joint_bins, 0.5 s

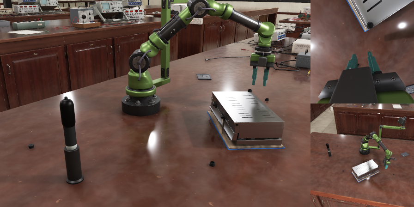R joints -34 42 13 72 -35 81 96, 391 335 116, 1 -4 -100, -94 -33 0, 34. Camera 789 -906 479, -58 74 -35, 79 62 0

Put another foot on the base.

88 189 122 29 91 177 64 91
